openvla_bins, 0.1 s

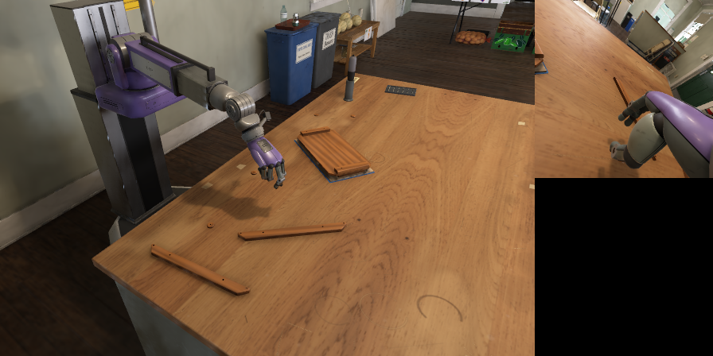R 14 5 1046, 1 81 59, 68 43 -59, 37, tips 15 21 122, 24 74 123, 6 74 123, -8 31 78, -18 32 70. Base. Camera 698, -2 -82 -58

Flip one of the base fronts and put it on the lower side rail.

132 136 122 128 137 134 103 128 128 128 128 128 128 128 128 128 128 128 128 128 128 128 128 128 128
